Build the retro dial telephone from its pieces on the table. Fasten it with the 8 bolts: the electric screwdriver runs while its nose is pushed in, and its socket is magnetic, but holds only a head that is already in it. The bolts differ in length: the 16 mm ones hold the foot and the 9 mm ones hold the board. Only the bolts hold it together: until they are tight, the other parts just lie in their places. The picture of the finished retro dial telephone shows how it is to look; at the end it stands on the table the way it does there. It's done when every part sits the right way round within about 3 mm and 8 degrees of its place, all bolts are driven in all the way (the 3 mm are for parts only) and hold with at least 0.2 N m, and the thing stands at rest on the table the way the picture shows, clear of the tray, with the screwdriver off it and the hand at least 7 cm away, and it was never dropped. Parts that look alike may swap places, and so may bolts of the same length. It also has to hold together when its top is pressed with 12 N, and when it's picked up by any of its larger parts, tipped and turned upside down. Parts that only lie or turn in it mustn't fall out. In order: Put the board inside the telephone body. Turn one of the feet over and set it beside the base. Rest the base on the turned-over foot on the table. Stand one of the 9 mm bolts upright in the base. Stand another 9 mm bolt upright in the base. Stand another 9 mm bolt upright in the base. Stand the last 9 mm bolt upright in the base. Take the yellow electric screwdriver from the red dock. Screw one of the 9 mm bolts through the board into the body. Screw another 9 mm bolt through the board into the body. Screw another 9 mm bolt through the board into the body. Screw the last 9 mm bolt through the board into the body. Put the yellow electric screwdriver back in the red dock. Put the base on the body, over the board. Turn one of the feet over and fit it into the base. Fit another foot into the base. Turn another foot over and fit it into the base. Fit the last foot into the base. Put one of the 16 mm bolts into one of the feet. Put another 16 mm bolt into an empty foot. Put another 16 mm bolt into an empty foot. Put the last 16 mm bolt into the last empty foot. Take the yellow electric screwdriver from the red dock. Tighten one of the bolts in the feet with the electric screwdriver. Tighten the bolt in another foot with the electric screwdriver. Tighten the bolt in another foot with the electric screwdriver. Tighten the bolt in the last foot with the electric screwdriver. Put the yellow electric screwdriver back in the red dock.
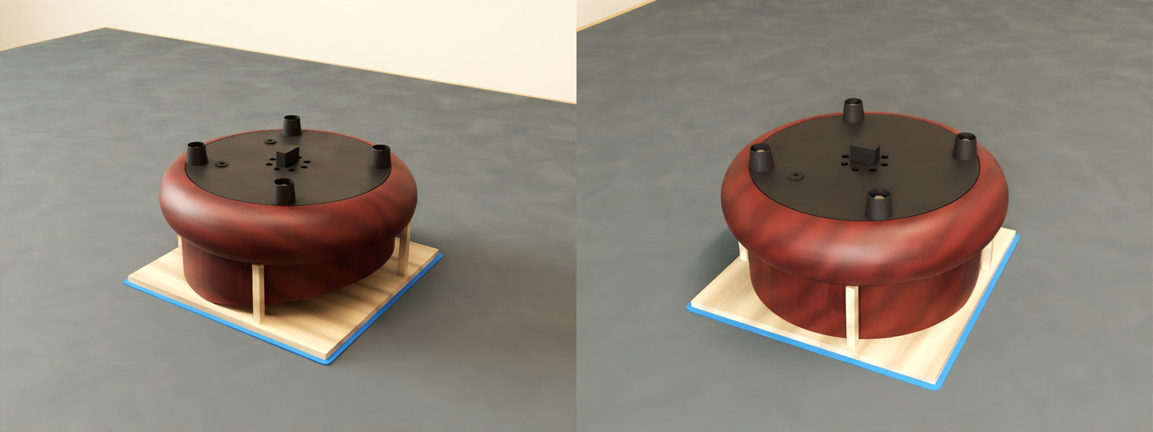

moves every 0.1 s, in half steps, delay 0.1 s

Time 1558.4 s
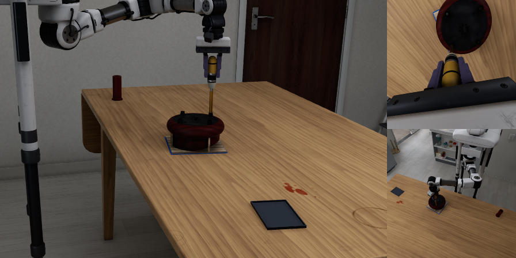C517 R520590693501600501400501497029e458536759

hold
R500508500
hold
hold
hold
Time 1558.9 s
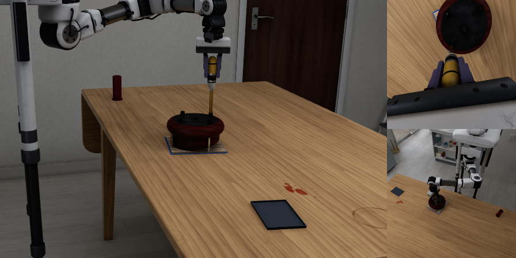C517 R520590693501600501400501497029e458536759

R500508497
hold
hold
R500508500
hold
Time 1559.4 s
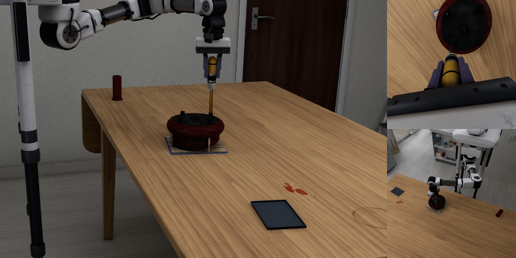C517 R520590693501600501400501497029e458536759

hold
hold
R500508500
hold
R501508498
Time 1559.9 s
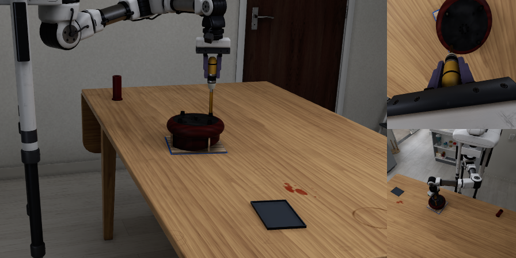C517 R520591693501600501400501497029e458537759

hold
hold
hold
hold
R500508500
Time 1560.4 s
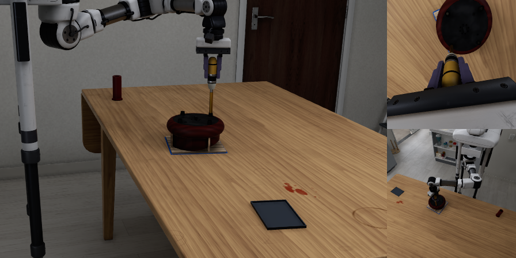C517 R520591693501600501400501497029e459537759

hold
hold
hold
hold
hold
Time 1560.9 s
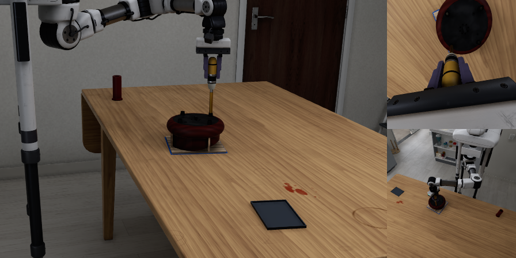C517 R520591693501600501400501497029e458537759

R500508500
R500510500
hold
R501510498
hold
hold
R500508500
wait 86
